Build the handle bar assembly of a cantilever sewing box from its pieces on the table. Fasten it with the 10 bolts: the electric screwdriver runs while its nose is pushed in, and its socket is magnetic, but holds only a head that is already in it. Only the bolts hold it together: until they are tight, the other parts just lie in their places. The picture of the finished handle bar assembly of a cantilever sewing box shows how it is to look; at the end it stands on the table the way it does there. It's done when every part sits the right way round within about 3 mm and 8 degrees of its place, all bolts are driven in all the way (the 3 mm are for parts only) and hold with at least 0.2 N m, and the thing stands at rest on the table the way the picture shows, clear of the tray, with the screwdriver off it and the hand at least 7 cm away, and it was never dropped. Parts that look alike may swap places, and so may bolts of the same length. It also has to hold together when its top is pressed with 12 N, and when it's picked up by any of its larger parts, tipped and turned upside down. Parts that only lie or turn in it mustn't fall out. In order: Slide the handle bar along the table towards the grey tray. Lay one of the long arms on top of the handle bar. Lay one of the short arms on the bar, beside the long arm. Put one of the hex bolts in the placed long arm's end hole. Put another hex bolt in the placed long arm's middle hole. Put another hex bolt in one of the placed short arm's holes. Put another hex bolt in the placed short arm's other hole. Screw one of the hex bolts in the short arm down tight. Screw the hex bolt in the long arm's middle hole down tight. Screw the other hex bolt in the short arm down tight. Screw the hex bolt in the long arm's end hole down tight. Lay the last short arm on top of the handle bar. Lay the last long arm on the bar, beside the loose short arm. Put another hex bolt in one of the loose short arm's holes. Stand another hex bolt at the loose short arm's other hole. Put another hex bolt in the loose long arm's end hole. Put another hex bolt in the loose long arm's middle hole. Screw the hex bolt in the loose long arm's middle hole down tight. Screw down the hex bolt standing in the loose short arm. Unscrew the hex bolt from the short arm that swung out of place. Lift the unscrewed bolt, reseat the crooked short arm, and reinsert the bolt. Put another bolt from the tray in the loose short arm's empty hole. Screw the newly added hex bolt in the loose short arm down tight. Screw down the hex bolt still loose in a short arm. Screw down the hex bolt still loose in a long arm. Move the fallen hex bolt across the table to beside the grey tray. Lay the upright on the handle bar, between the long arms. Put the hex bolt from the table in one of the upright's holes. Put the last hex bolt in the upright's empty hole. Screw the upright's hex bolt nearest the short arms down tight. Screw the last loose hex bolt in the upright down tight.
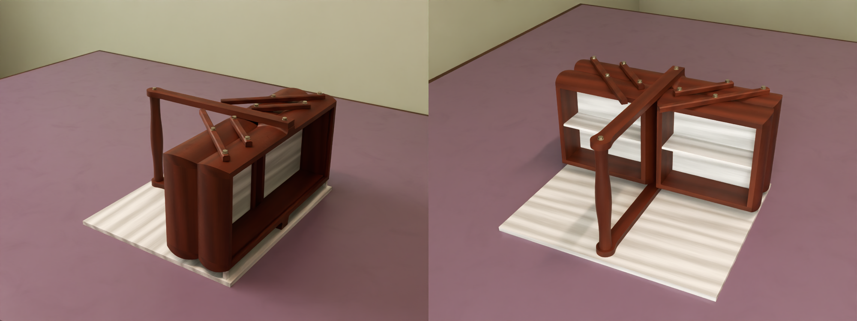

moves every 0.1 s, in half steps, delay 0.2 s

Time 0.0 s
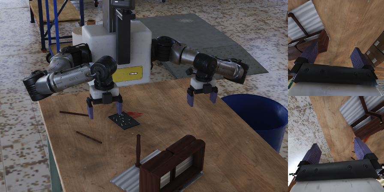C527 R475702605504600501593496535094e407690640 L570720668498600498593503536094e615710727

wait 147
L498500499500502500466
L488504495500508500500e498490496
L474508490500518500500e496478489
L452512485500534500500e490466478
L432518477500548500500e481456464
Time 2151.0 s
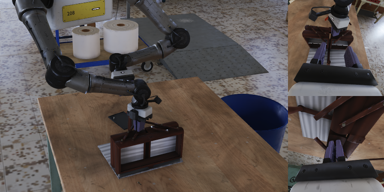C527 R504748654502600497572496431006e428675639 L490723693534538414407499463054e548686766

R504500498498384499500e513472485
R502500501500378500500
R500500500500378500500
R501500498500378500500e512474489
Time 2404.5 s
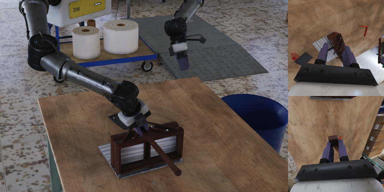C527 R510707596534585540574450545017e422644608 L548693689525590464496464407042e568629779

R517472595550496507500 L460508476455458521500e487560512
R513468597552492508500 L462504477455460524500
R512460596552490508500 L460500478456462528500
R509454596553488509500 L461496484457464531500
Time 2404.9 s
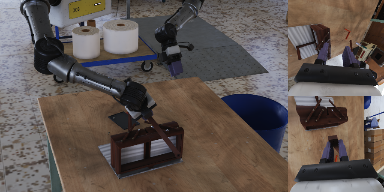C527 R514701617528566569576441527017e426647611 L540695683527579444531438428042e565642781

R507448594553484509500 L459490486455466533500
R506444593553484509500e525520520 L460486488454468534500
R504442589553484509500 L460486488455470535500
R502446582550484510500 L461484490458474535500e468556515
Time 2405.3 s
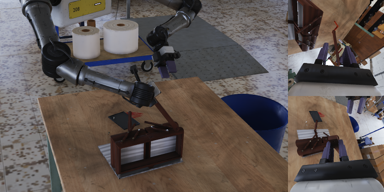C527 R516688641514531594579439509017e431652616 L530692680526561425565432467042e559656785

R503454569543486506500e519538530 L467484492464478532500
R505460555536490505500 L476486494470482525500
R502472540526492504500 L481492497478486518500
R501482523516494503500e505522515 L487496497487492512500
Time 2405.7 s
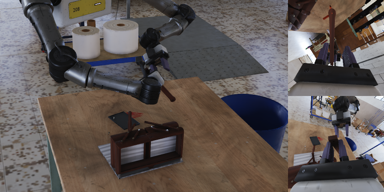C527 R516679654504504600581441499017e435659621 L525689679527548417581442492042e552667788

R501490511509498502500 L494498498492496506500
R500498506
hold
hold
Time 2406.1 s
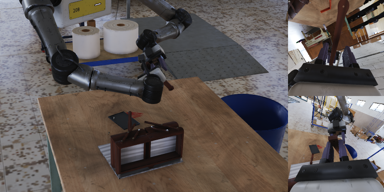C527 R516677657502496600582443496017e436662623 L523689679527544414585447500042e550671789

L500500500
hold
hold
hold
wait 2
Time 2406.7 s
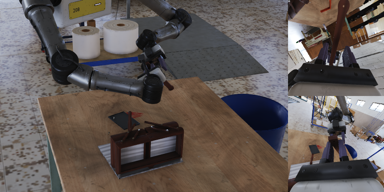C527 R516677657502497600582443496017e436662623 L523689679527544414585447500042e550671789

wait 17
L500500497
L504502490
L506506481
L507510471
L508512467
L507512468
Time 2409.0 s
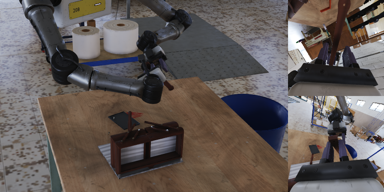C527 R516677657502497600582443496017e436662623 L524690675527544414585447499042e550672786

L507512474
L505508483
L504504490
L501502496
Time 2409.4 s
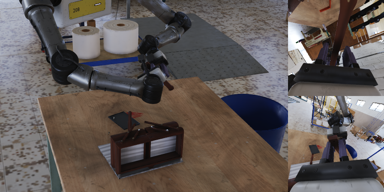C527 R516677657502497600582443496017e436662623 L525692669527544414585447500042e549673781

hold
L500500500
L500500500500500500460
L500500500498500499460
L500500500500500500460
hold
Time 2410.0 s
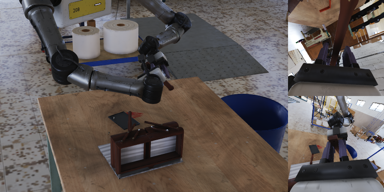C527 R516677657502497600582443496017e436662623 L526693668527544414584446500042e549674781

hold
L500500500500500500465
hold
hold
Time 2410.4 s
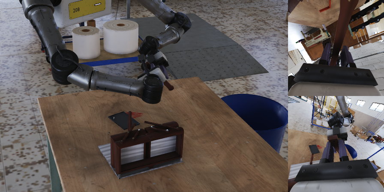C527 R516677657502497600582443496017e436662623 L526693668527544414585447500021e549673781

hold
hold
hold
hold
hold
R500500500500500500523
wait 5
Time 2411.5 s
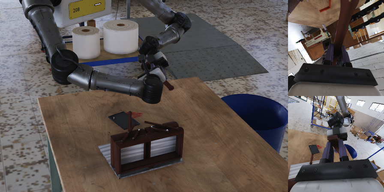C527 R516677657502497600582443496020e436662623 L526693668527544414584446499017e549673781

hold
hold
hold
hold
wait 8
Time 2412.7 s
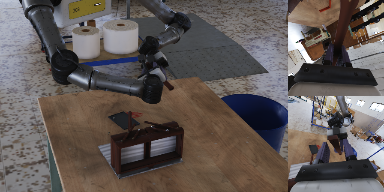C527 R516677657502497600582443496040e436662623 L526693668527544414585447500017e549673781

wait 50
R499500492
R500500479
R500500457 L500504500
R500500439500500500480 L500510500503498505500
R489510437496496499500 L497538500514488518500e493504483
R474526445488494495500 L495570503527476529500
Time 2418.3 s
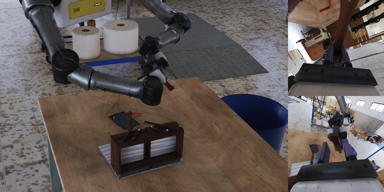C527 R516677651502497600582443496040e438660623 L526693669527544415585447500017e549674781

R455546457478490491500 L492590503536470537500
R436564467471488490500 L489594504539468540500
R426572469465486488500 L485590505541468539500
R424574468464484487500 L479582511539468537500e475520456
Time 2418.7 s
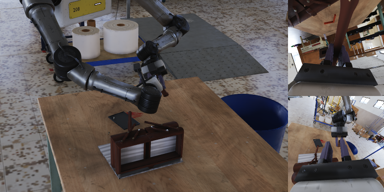C527 R507686639496511599579439510020e435659621 L525711669528571435595470509017e544678773

R422574471465480485500 L471574517541470536500
R418576475465478485500 L465568522542470534500
R418574478466474484500e445494478 L457560521543472533500
R419570477469470484500 L457552518540474530500
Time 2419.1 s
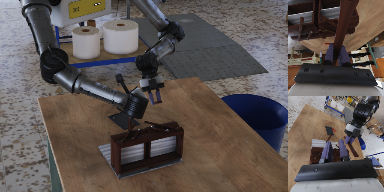C527 R492701634487534593570437533020e423659616 L520726671519590462597489523017e537683764

R425564479472464483500 L464540516534478525500
R426562488475460483500 L471532517527482521500
R430560494479458481500 L481522513519486514500
R435556498482454481500 L488514508512492508500
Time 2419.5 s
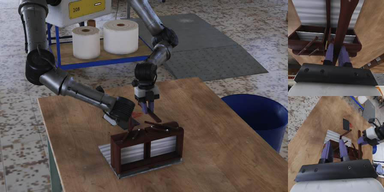C527 R472718630470559575547441565020e412658613 L511738675502600493591501541017e530687757

R444550506485450481500 L493508502505496504500
R451548516486446480500 L499504502502498501500
R461546527489442479500e484502500
R472542532494440479500
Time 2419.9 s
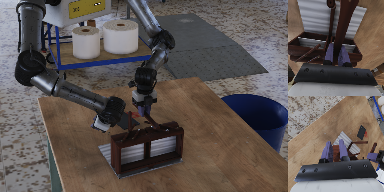C527 R458729631455572553510446583020e405660612 L510740676498600499589503545017e528688756

R483536538497440479500
R489532546500438479500
R495528551502440480500
R502524555504442480500
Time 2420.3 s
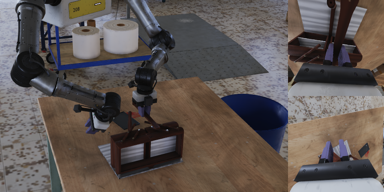C527 R453737638450581531469450581020e405661613 L510740676498600499589503545017e528688756

R507518559504444480500
R510516562506444478500e520508507
R510512567507442477500
R512506574507442477500
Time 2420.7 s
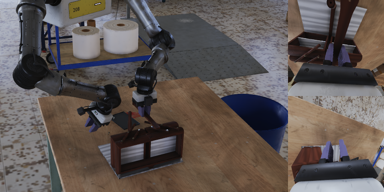C527 R453742650453588511431456557020e408664615 L510740676498600499589503545017e528688756

R515504583509440478500
R520500587511438478500
R520498589513440477500
R520496589513442477500
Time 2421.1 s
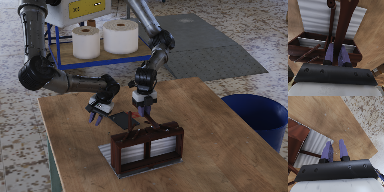C527 R456743668469595498405469511020e414667618 L510740676498600499589503545017e529688756

R520496587511446478500
R519496578510450480500
R516496567509456481500
R512496556508464485500
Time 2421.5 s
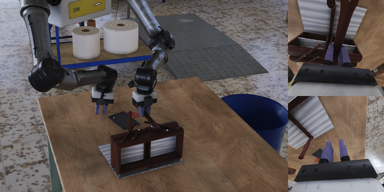C527 R460743686487599496406486469020e422671623 L510740676498600499589503545017e529688756

R508496539505476491500
R507498525504486493500
R505500512503492497500
hold
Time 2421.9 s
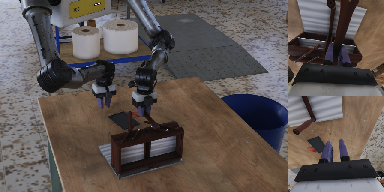C527 R462742695495600498413495451020e426673626 L510740676498600499589503545017e529688756

hold
hold
hold
hold
hold
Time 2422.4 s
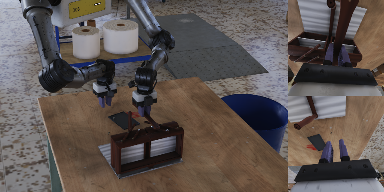C527 R463742696496600499414496449020e427673627 L510740676498600499589503545017e529688756

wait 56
L493502496
L487506491
L478510486497500500500
L475512483496500499500
L479514487
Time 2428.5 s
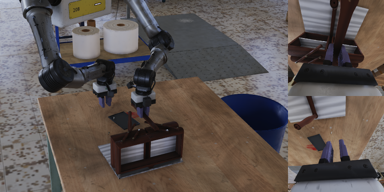C527 R463742696496600499414496449020e427673627 L506742674498600497589503545017e527689754

L486514488498502499500
L495512493
L498512499
hold
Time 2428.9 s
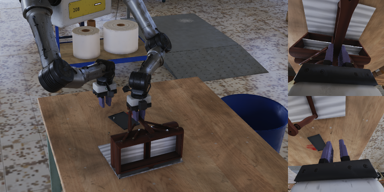C527 R463742696496600499414496449020e427673627 L504745672499600497590503544017e524690752

hold
hold
hold
hold
hold
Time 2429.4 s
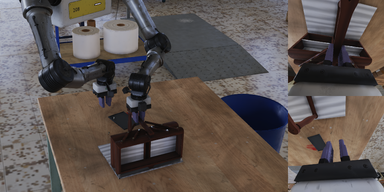C527 R463742696496600499414496449020e427673627 L504745672499600497590503544017e523690752

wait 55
L500502500
L500504500
L500506500
L500506500
L500506500
L500506500
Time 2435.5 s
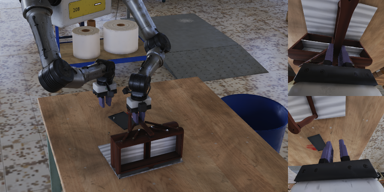C527 R463742696496600499414496449020e427673627 L504747672499600496590503544017e523690752

hold
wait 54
L500502500
hold
L500502500
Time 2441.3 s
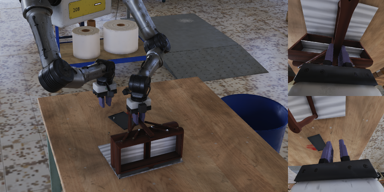C527 R463742696496600499414496449020e427673627 L504747672499600497590503544017e523690752

hold
hold
L501502498
hold
hold
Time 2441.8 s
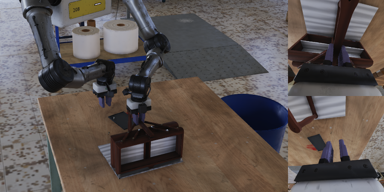C527 R463742696496600499414496449020e427673627 L504748672499600497590503544017e523690752

L500500497
hold
hold
L501500498
L500500500
hold
L500502500
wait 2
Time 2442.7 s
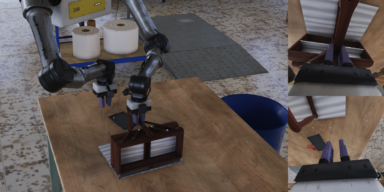C527 R463742696496600499414496449020e427673627 L504748672499600497590503544017e523690752

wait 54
L500502500500498500500
hold
L498502499500500500500
L497502500
L499502502500500500500
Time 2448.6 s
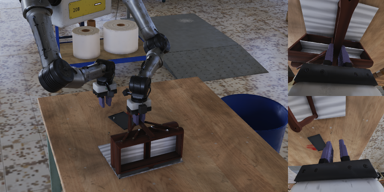C527 R463742696496600499414496449020e427673627 L504748672498600497590503544017e522690752

L500502500
hold
hold
hold
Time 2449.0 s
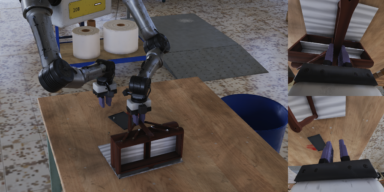C527 R463742696496600499414496449020e427673627 L504749672498600498590503544017e522690751

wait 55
L500502500
hold
L497504500
hold
hold
hold
hold
hold
hold
hold
hold
hold
hold
hold
hold
hold
hold
hold
hold
hold
hold
hold
hold
hold
hold
hold
hold
hold
hold
hold
hold
hold
hold
hold
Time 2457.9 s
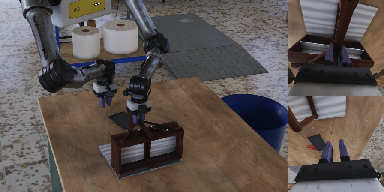C527 R463742696496600499414496449020e427673627 L504749672498600498590503544017e522690751

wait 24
L500502500
L500500500497498500515
L500500500497498500504
hold
L497500500
hold
L496496499500500500500
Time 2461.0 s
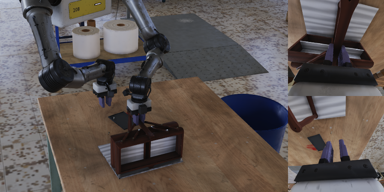C527 R463742696496600499414496449020e427673627 L504749672498600497589503545021e522690752

L497494497
L497490497
L497486497
L498478499e513492498
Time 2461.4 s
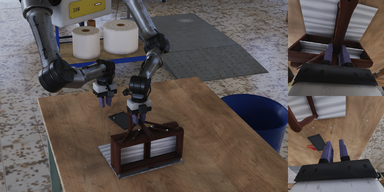C527 R463742696496600499414496449020e427673627 L504748672498600498589503545020e522690752

L500470497
L501466498
L502466501
L500474503
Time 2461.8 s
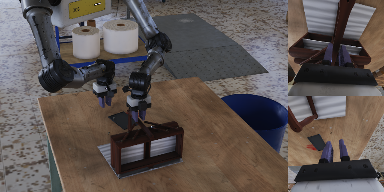C527 R463742696496600499414496449020e427673627 L504741672498600497589503545021e525689752

L500484500
hold
L500498500
hold
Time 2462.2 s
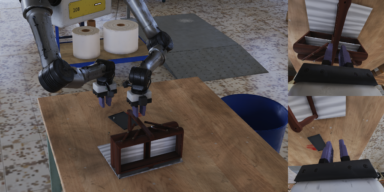C527 R463742696496600499414496449020e427673627 L504738672498600497589503545021e526688752

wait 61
L500500500500500500488
R498498490500502500500 L502498510500502500500
R498498475500506500500 L504494522500504500500
R498498448500512500500 L508490542500506500500
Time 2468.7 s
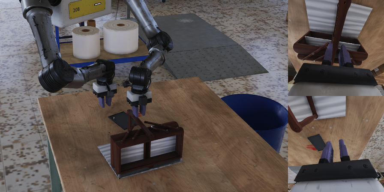C527 R463742695496600499414496449020e426672626 L504738673498600497590503544021e526688752

R497496422500518500500 L513484564500510500500
R496494408500522500500e449458455 L508484576500514500500
R497494407500522500500 L501490578500516500500
R496496417500520500500 L484504579502518501500
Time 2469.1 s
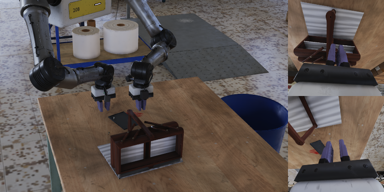C527 R462741680496600500408496460020e417666618 L506735686498600497593503537008e532688764

R494498434500516500500 L465516579503522500500
R494498455500510500500 L450526578501524498500
R498498472498506499500 L441530576500524500500
R499498486 L440536565502522501500e490510536
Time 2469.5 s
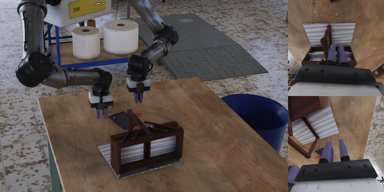C527 R461741666496600500404496471020e409660613 L499737702498600498597502522008e533688778

R498498496500502500500 L444540549502520501500
L445548526500520500500
R500500500 L444556512500518500500
L442562497500516500500
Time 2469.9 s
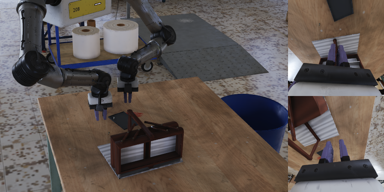C527 R461740664496600500404497473020e407660612 L485748714498600499600502505008e530691783

L444564482500516500500
L444568472500514500500
L446572468500514500500
L454570470500512500500
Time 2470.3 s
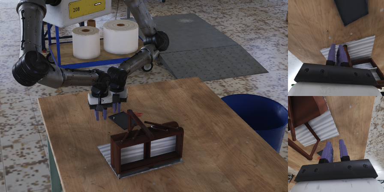C527 R461740664496600500404497473020e408660612 L474761710498600499600502495008e520697777

L466566478500508500500e461514463
L482558487
L494550495
L498536499
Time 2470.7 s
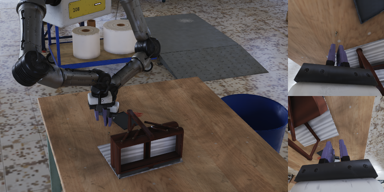C527 R461740664496600500404497473020e408660612 L466777705498600500599502488008e510701768

L500520500
L501508498
hold
hold
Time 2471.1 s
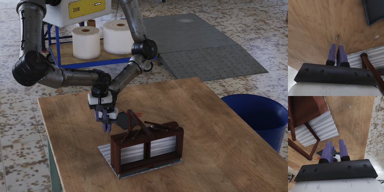C527 R461740664496600500404497473020e408660612 L466781705498600499599502488008e508702768

hold
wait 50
L500504500496502502500
L500510500490502502500
L499516502482502503500
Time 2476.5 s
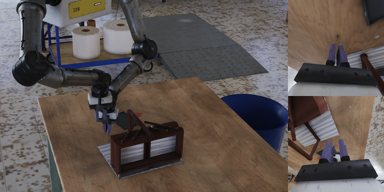C527 R461740664496600500404497473020e407660612 L467781705497600497599503487008e508702768

L498520499476504503500
L498520499480504504500
L500518500489502504500
L498512499
